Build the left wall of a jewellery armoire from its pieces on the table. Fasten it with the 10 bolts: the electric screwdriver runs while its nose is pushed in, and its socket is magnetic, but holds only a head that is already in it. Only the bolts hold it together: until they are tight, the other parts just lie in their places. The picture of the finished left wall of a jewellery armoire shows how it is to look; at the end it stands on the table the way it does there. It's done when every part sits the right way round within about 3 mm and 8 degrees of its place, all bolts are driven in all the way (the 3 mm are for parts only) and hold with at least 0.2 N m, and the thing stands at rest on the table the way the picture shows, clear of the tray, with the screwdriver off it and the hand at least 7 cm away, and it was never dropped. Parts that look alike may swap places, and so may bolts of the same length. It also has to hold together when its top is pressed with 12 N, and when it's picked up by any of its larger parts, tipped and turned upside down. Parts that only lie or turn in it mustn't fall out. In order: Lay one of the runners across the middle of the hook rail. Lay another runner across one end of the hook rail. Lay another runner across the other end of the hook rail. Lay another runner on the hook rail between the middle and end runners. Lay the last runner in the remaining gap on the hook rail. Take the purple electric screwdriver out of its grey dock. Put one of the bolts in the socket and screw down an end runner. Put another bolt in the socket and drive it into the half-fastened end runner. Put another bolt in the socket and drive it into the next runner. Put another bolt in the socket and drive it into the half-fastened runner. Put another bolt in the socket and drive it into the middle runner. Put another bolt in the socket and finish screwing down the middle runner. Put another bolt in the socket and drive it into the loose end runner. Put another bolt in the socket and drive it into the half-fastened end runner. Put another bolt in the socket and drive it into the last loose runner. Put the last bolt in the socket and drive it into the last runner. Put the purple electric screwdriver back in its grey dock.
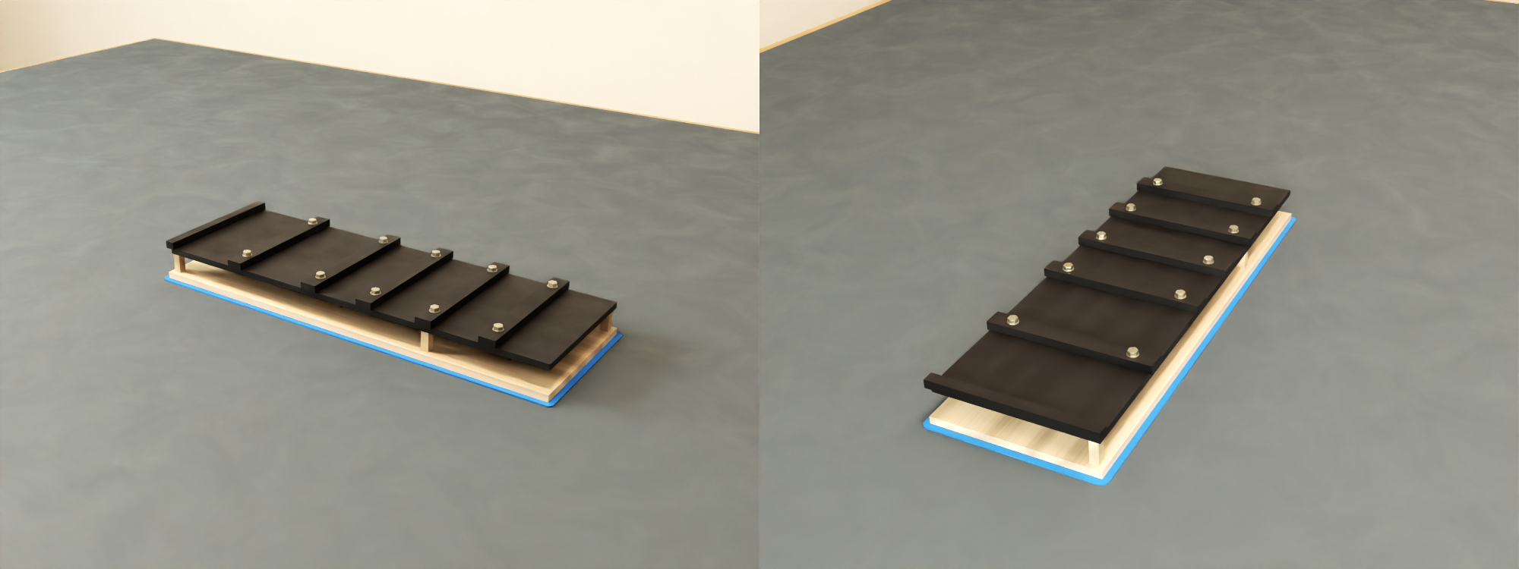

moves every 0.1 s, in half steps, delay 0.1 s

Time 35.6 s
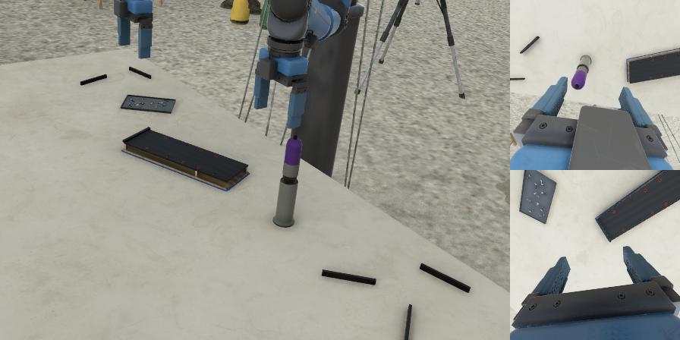C529 R437624613499600500561500421094e475583680 L522624531500600500439500579094e550589602

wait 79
B500501500
B500507500
B500519500
B500531500
B500540500
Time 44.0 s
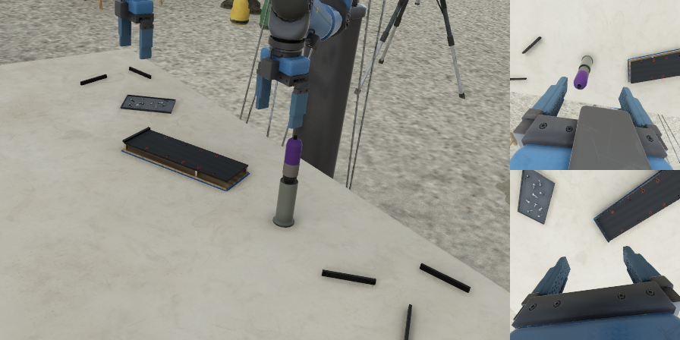C529 R438624611500600500561500421094e477583678 L524623529501600499439501579094e552589599

B500545500
B500546500
B500543500
L496496505 B500537499
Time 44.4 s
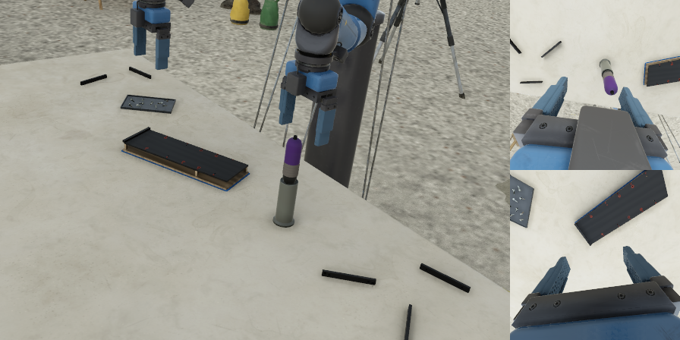C529 R451624594499600500561501421094e489583663 L537624513500600500439500579094e564589584

B500528499
B500516500
hold
hold
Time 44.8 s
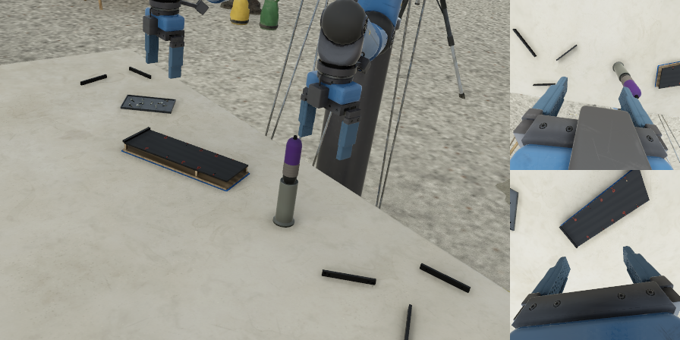C529 R459624584499600501561501420094e496583653 L544624503500600500439500579094e571589574

hold
hold
hold
hold
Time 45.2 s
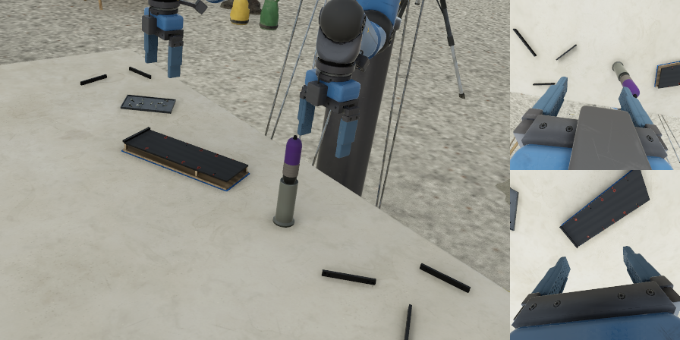C529 R458624585500600500561500420094e496583653 L543624504500600500439500579094e571589574

hold
hold
hold
hold
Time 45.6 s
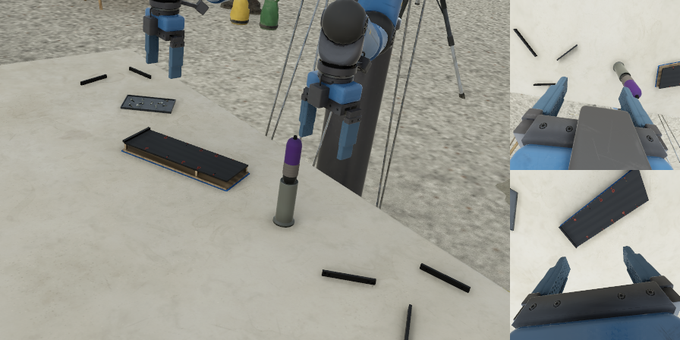C529 R458624584499600500561501421094e496583653 L544624503500600500439500579094e571589574

hold
hold
hold
hold
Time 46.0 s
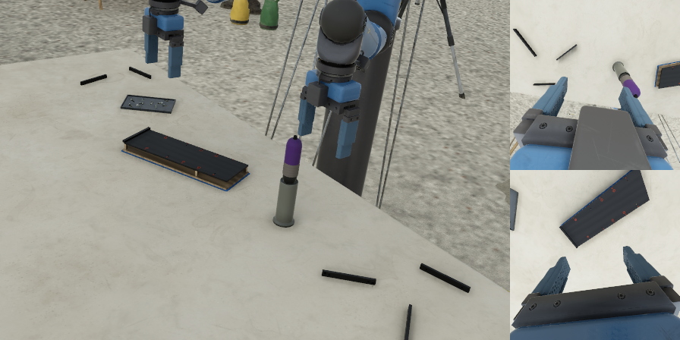C529 R458624585500600500561500421094e496583653 L543624503500600500439500579094e571589574

E495493
E480471
E460442
E445420
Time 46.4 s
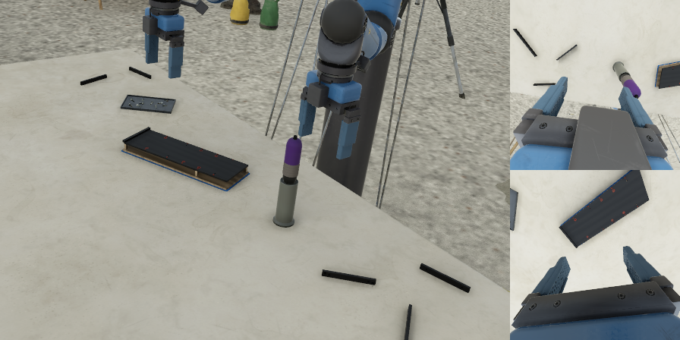C529 R458624585499600500561501421094e496583653 L544624503500600500439500579094e571589574

E443417
E456437
hold
hold
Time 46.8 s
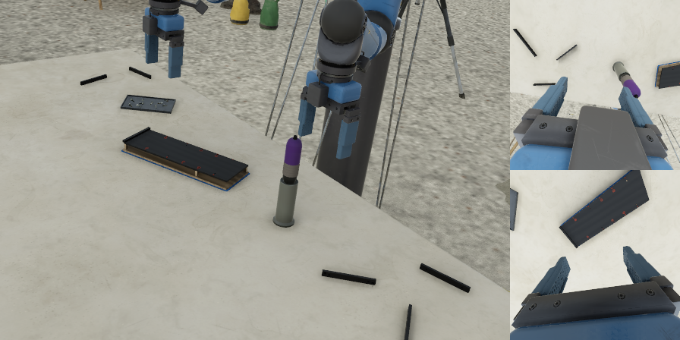C529 R458624585499600500561500421094e496583653 L544624503500600500439500579094e571589574

hold
hold
hold
hold
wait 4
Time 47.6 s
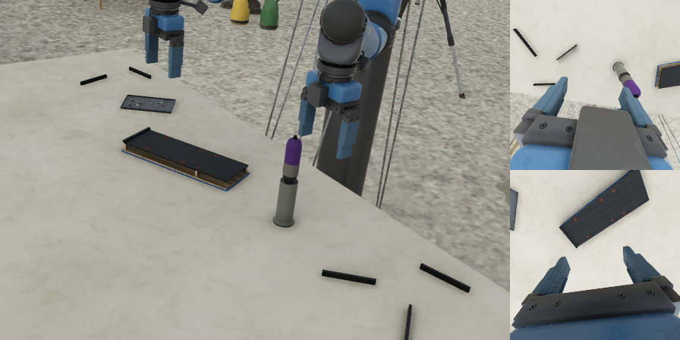C529 R458624585499600500561500421094e496583653 L544624503500600500439500579094e571589574

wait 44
L504506501500506500460
L517520501500516500460
L532536502500528500460
L543552503500542500500
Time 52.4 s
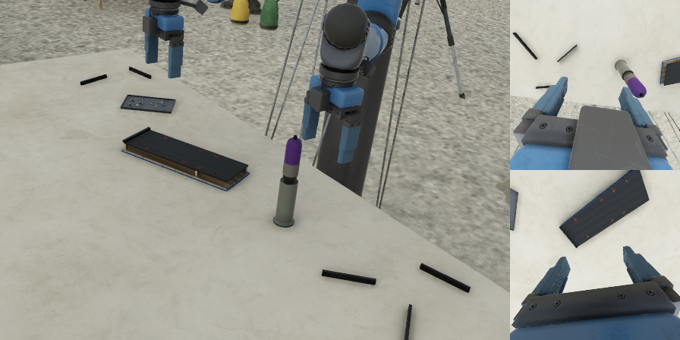C529 R458624585500600500561500421094e496583653 L546627503500600500446500584087e572589575

L549562502500552500460
L552564502500556500465
L553564503500556500500
L552562502498554499500
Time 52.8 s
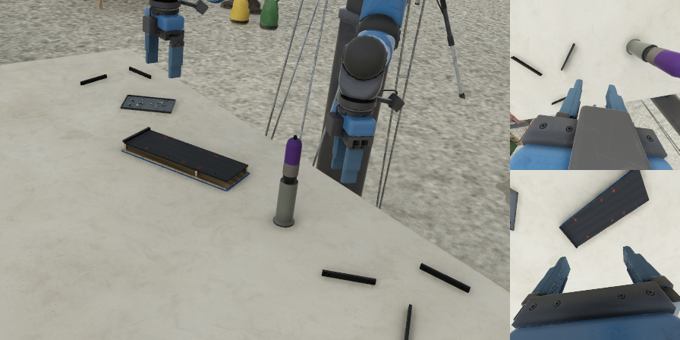C529 R458624585499600500561500421094e496583653 L557641504500600501483499598037e577591580

L543554500498548499500
L532542502500536500500
L520524503499522502500
L509510502
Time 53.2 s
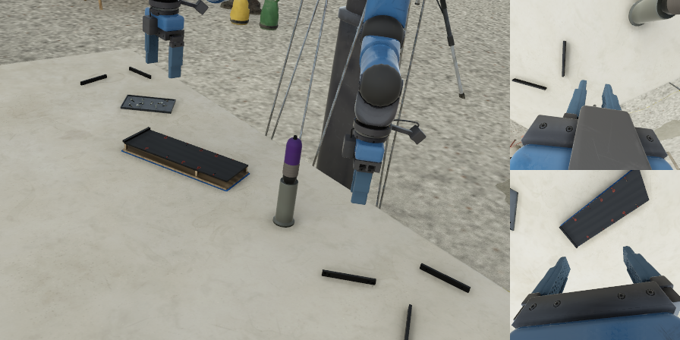C529 R458624585499600500561500421094e496583653 L565652504500600501514499599030e579592582

hold
hold
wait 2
R500508500 L500506500
R500522500e500522500 L500522500e500522500
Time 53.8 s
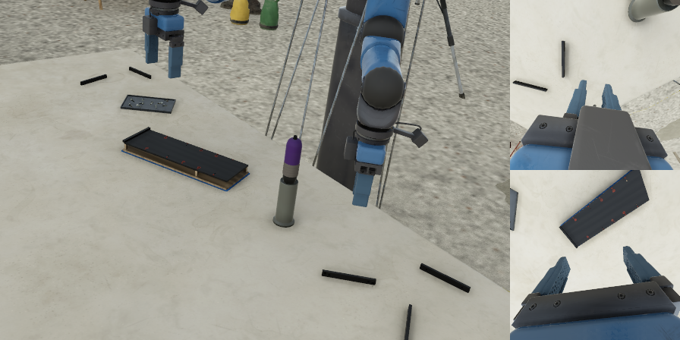C529 R458624585499600500561500421094e496583653 L566652504500600500516500599030e580592583

R502536501e500542500 L500536500e500542500
R502548501e500556500 L500548503e500556500
R500554500e498560499 L500554500e500560500
R500558500e498564499 L500558500e500566500
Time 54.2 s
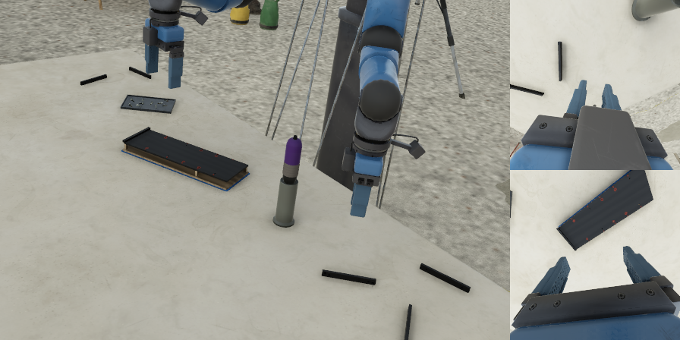C529 R458631585499600500561500421094e496590653 L566660504500600500516500599030e580599583

R500556500e498566496 L500556500e498568499
R500548500e498566496 L500548500e498568499
R500536500e496558495 L500536500e498562499
R500520500e496544495 L500520500e498546499
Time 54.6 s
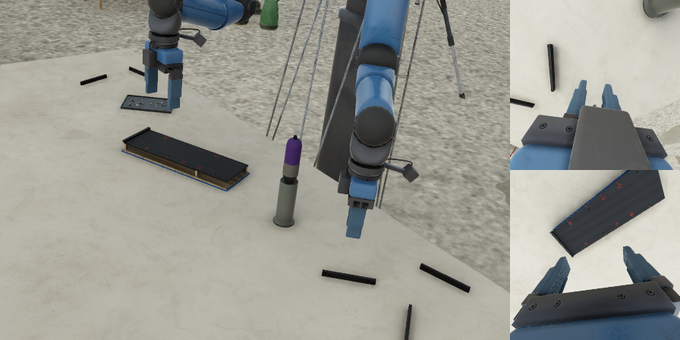C529 R458643585499600500561500421094e497601653 L566671504500600500516500599030e580609583

L500508500
R500500500
hold
hold
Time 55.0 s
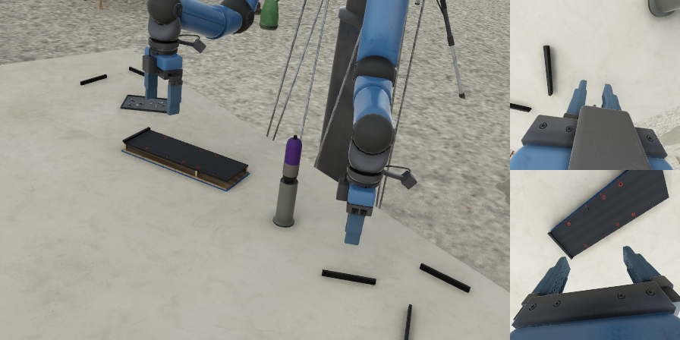C529 R458646585499600500561500421094e496606653 L566675504500600500516500599030e580615583

hold
hold
hold
hold
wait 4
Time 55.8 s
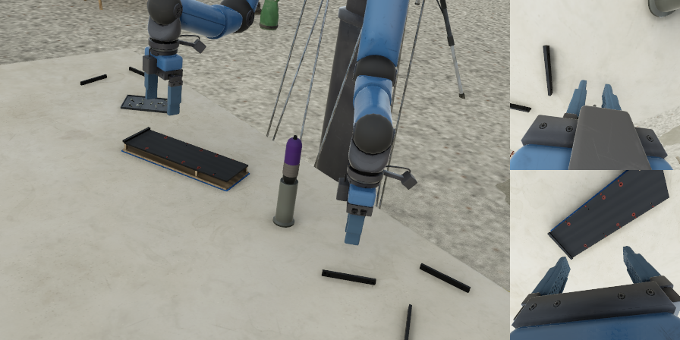C529 R458647585499600500561500421094e496606653 L566675504500600500516500599030e580615583

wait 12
L499500489
L499502469
L495506444
L489510419501500498500
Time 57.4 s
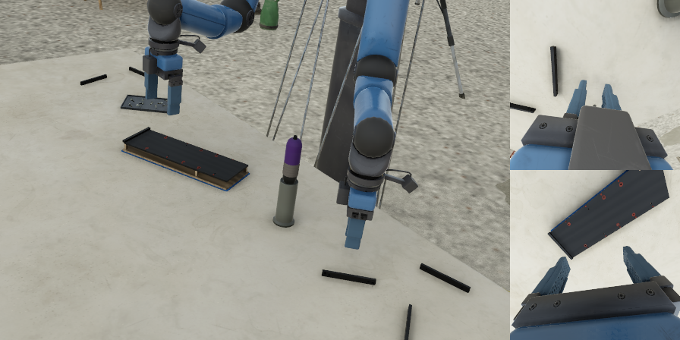C529 R458646585499600500561500421094e496606653 L566675500500600500516500599030e579614580

L485510411
L486508416498500499500
L491512440
L496518472
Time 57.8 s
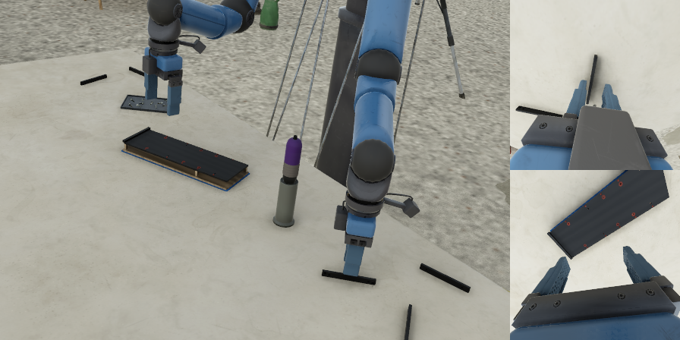C529 R458647584499600500561501421094e496606653 L563678481501600501516499599030e576605560

L499518492
L501510496
L499504494
L500502493
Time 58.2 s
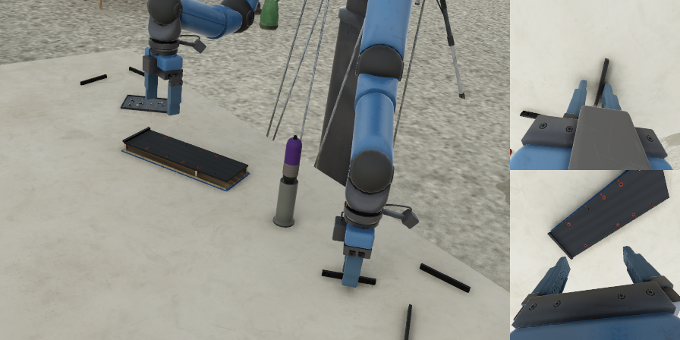C529 R458646585499600500561500421094e496606653 L562681479501600500516500599030e575601555

L499500492
L499498492
L499498492
L499498492
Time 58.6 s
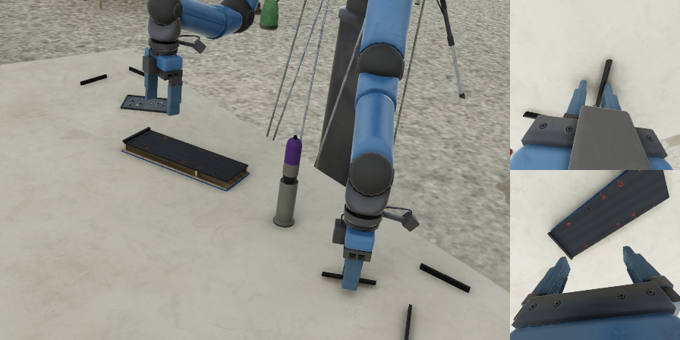C529 R458647585499600500561500421094e496606653 L562681477501600500516500599030e575600553

hold
L502498501
L503500510
L503502515
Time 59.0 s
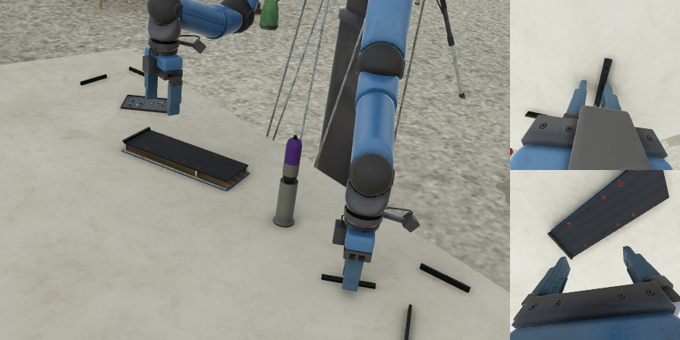C529 R458647585499600500561500421094e496606653 L562681476501600500516500599030e575599551

L503504515
L501508511
L501508506
L499508504
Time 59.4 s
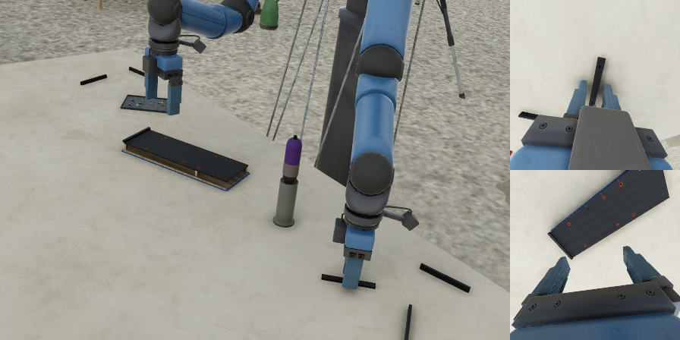C529 R458647585499600500561500421094e496606653 L563682479501600500516500599030e575601555

L500506503
hold
hold
hold
L500500500
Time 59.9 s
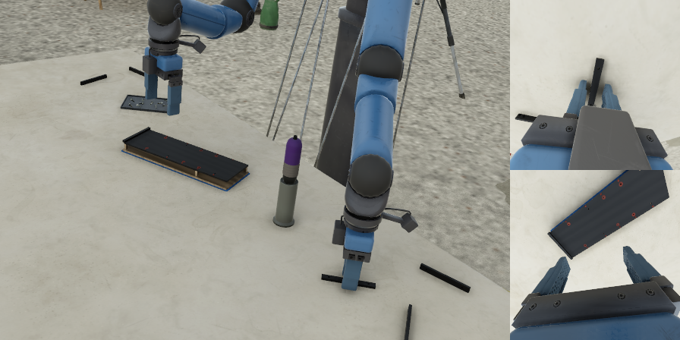C529 R458647585499600500561500421094e496606653 L563684480501600500516500599030e575601555

hold
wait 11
R497502500497500498460 L500500500500500500470
R482516497486500489460
R468532493473500479460 L500498500
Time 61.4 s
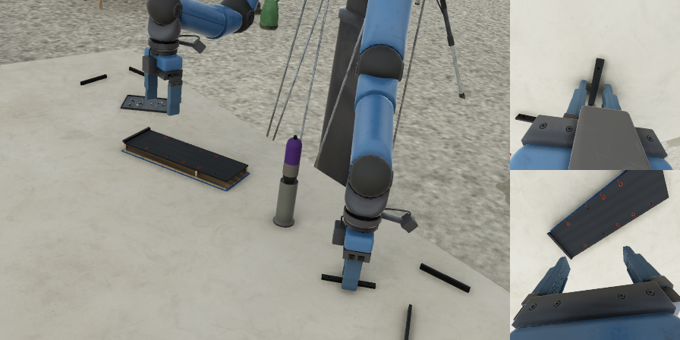C529 R458647585500600499561499421094e496606653 L563684479501600500516500599030e575601555

R454548490459500468460
R447554487448500460460
R450550479446500459473
R459540471448500463500
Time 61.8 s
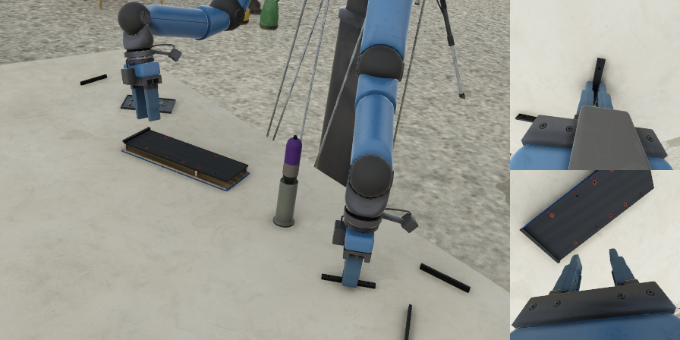C529 R449656582522593472557464426042e489606659 L563684479501600500516500599011e575601555

R484524465459502471500
R508508463473502482500 L501498498
R512500474486500492500 L502478501
R507498490 L499454502500498500500
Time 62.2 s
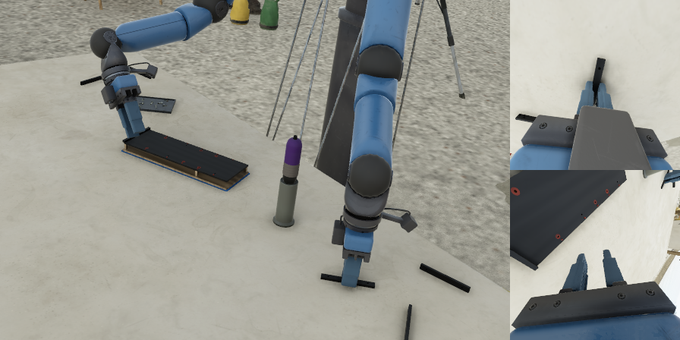C529 R445663575541574447545432441030e480602658 L563683479501600500516500599010e575601555

L477436513506496499500
L452426526511492499500
L426440537514488498500
L410460542518484499500
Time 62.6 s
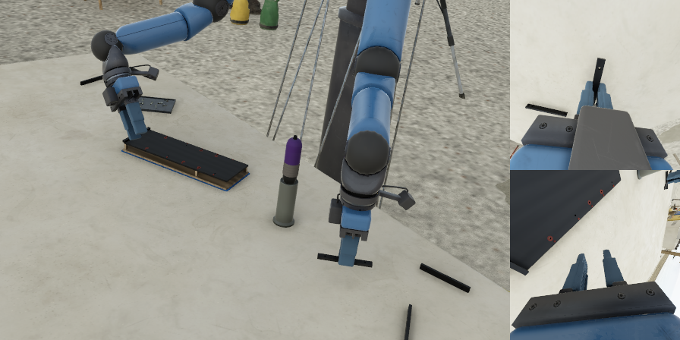C529 R446662574542572445544431443030e479602658 L558671482501600503513497599010e574603558

L402468543521484499500
L400468545520484500500
L399470549522482501500
L401472553522482501500
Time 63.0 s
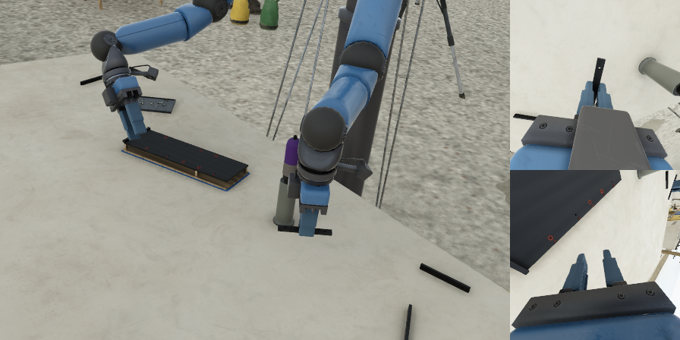C529 R446663574542572445544431443030e479602658 L537663491501599517501483599010e565600556

L407476559520482503500
L414480565520482503500
L419478569520482503500
L421474573522482504500
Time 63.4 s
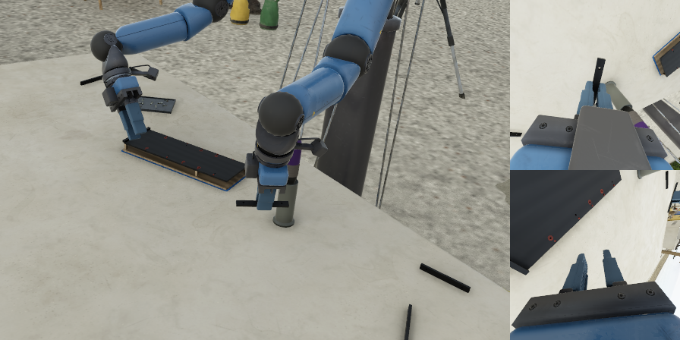C529 R446663574542572445544431443030e480602658 L517658504497595531488468594010e557597556

L425474581521482506500
L429476589521482506500
L434478593522482507500
L439480597521482509500
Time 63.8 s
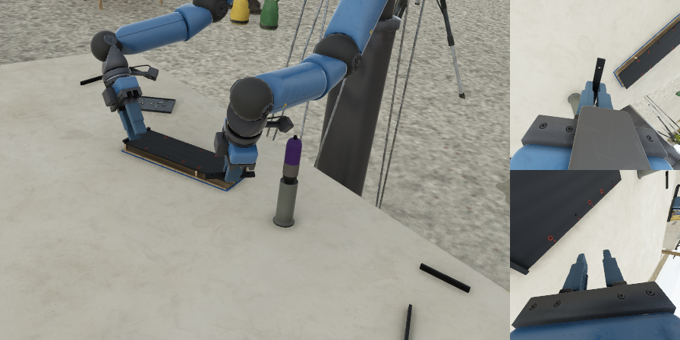C529 R446663574542572445544431443030e479602658 L500652521489589544477455586010e552599561

L443482600520482507500
L447482603520482507500
L448482604520482510500
L451484606520484510500
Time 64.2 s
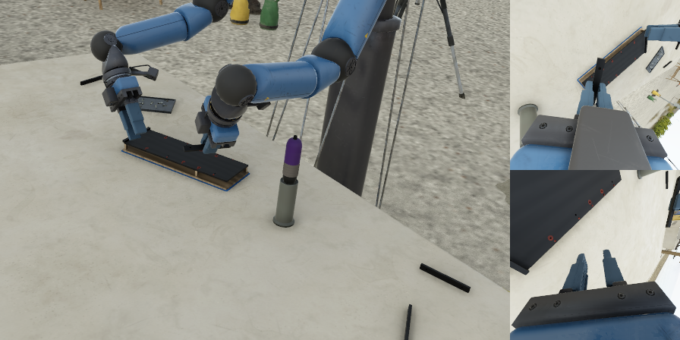C529 R446663574542572445544431443030e479602658 L487648543478581554468442575010e553605571

L454484606518484509500
L457482603517482511500
L456480600519482512500
L456478597519482512500
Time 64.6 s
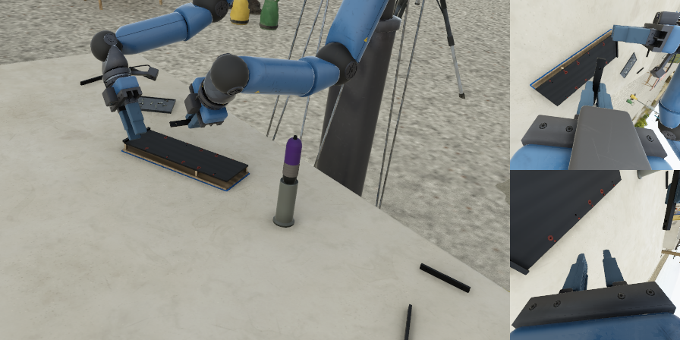C529 R446663574542572445544431443030e479602658 L477645566465572560464430562010e557610583

L454480593517484513500
L456484587519488515500
L462490569521492516500
L471496548519496515500
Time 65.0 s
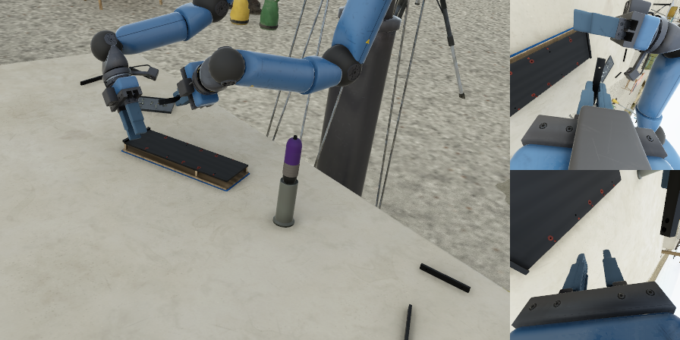C529 R446662574542572445544431443030e479602658 L467640586453560565465420548010e561614591

L483498525511498509500
hold
hold
hold
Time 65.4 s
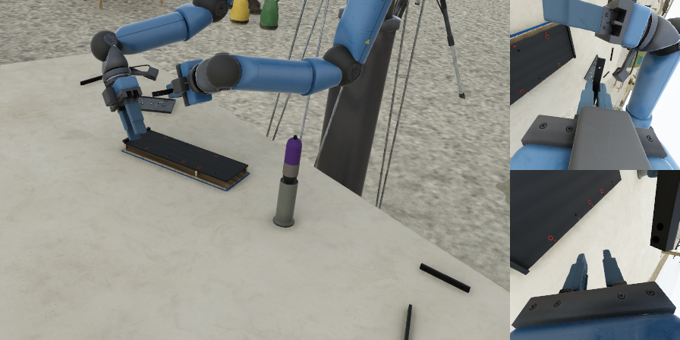C529 R446663574542572445544431443030e479602658 L463640593448550569469414540010e562614593

L500500500
hold
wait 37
R491498508505500504500 L504508498494498495500
R477496523510500507500 L509524494484492488500
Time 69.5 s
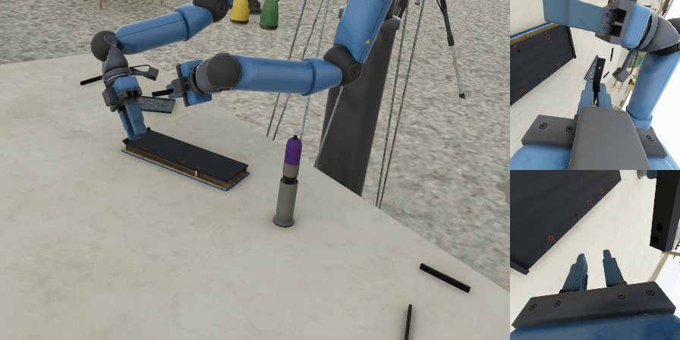C529 R446663574542573445544431443030e479602658 L463640593448551568469414541010e562614593

R464482520514500511500 L514542491471486475500
R452462503521500516500 L519558485461480465500
R445450480522500517500 L525564481456478459500
R448448463519500515500 L527564478455476453500
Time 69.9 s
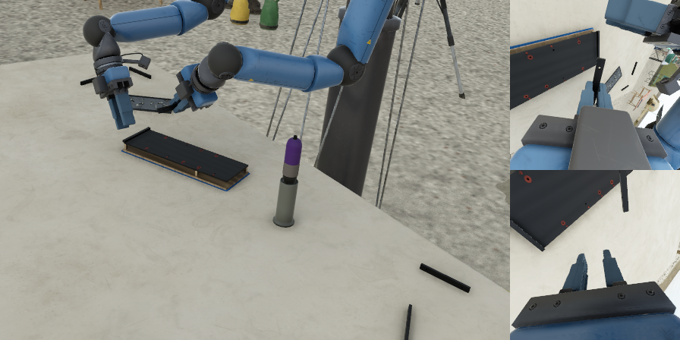C529 R437657577534583455550444435030e477600656 L467651590454575548447434554010e565615596

R460454464514500511500 L531564476457476452500
R469464474511500509500 L533562477458476450500
R483478487506500505500 L532558482464478452500
R494490495 L531554486470480457500
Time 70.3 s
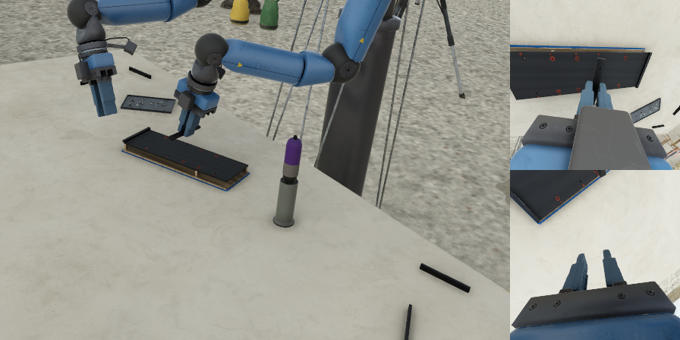C529 R429648570528589464554454430030e470590647 L473664585481597514420477556010e562615599

L523550493479486469500
L512544497489494484500
L503530500496498495500
hold
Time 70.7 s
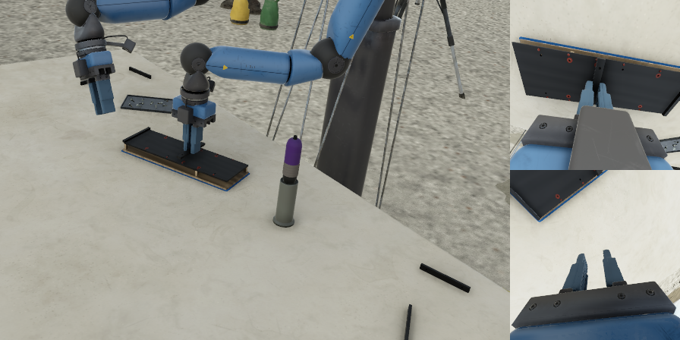C529 R428648570527589464554455429030e470588646 L477675584500600500414500550010e556613600

hold
hold
hold
hold
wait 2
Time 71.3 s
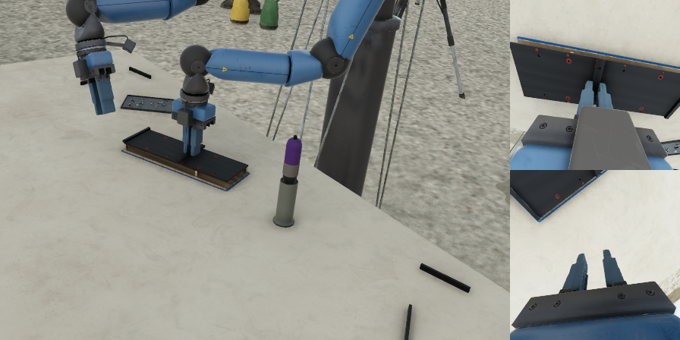C529 R428648569527589464554455429030e470588646 L477676584500600500413500550010e555613600

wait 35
L501500498
L503504500
L506508499500498500500
L503508500
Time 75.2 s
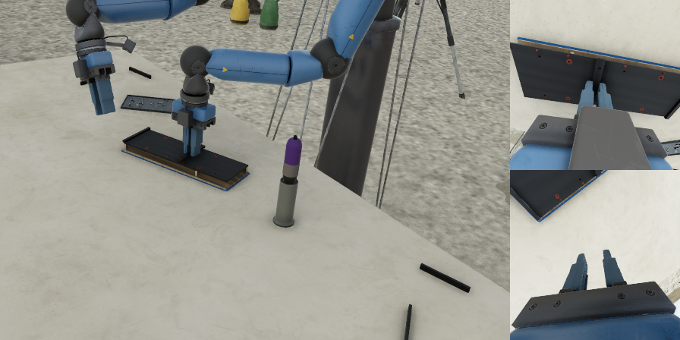C529 R428648569527589464554455429030e470588646 L477676583500600500413500550010e556613600

L501506498
L501504498
L501504498
hold
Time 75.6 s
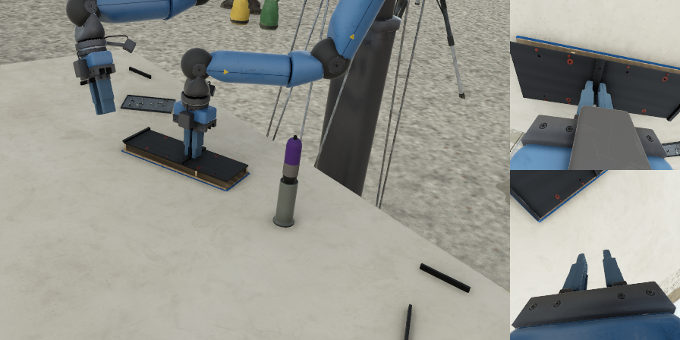C529 R428647570527589464554455429030e470588646 L478677583500600500413500549010e556613600

L501504498
hold
L498504499
hold
L501506498
hold
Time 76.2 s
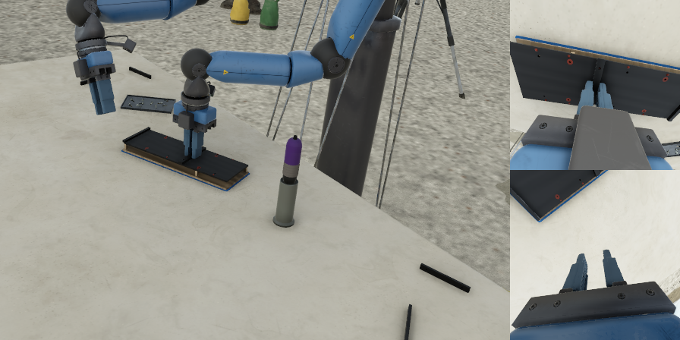C529 R428647570527589464554455429030e470588646 L478677583500600501413500550010e556613600

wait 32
L501506498500500500515
L501506498500500500512
hold
hold
hold
hold
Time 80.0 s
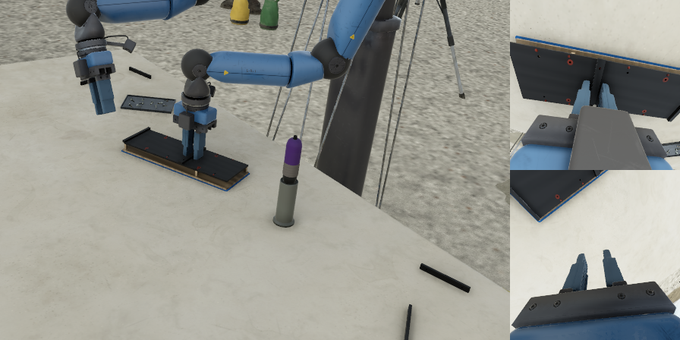C529 R428647570527589464554455429030e470588646 L478677583500600501413500549025e556613600

hold
L501488498
L501468496500500500507
L498452473500506500500
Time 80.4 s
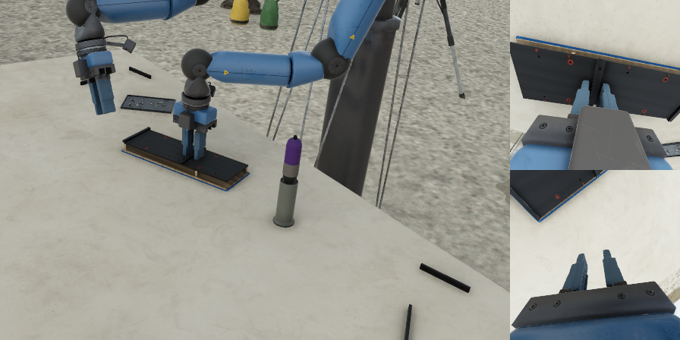C529 R428648570527589464554455429030e470588646 L478677583500600500413500549022e556613600

L498450443500512500500
L499466416500516500500
L500488402500520500500
L499498396498522499500
